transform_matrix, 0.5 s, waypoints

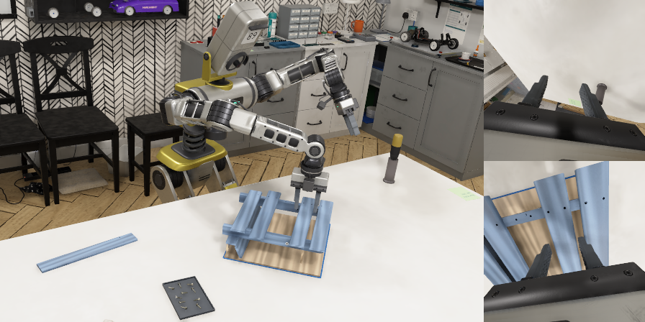R 565 -104 112, 0 0 -100, 86 51 0, 49. L 483 260 253, 54 5 -84, -63 69 -37, 58. Base. Camera 1391 -1341 944, -61 67 -42, 72 69 7
right matrix: -0.506 0.863 -0.002 0.565 0.863 0.506 0.000 -0.104 0.002 -0.002 -1.000 0.112; gripper: 0.049
left matrix: -0.559 -0.626 0.544 0.483 -0.725 0.687 0.047 0.260 -0.403 -0.368 -0.838 0.253; gripper: 0.058
base: 0.000 0.000 0.000

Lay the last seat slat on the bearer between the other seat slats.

right matrix: -0.499 0.866 0.001 0.521 0.866 0.499 0.005 -0.171 0.004 0.003 -1.000 0.134; gripper: 0.053
left matrix: -0.559 -0.626 0.544 0.483 -0.725 0.687 0.047 0.259 -0.403 -0.368 -0.838 0.253
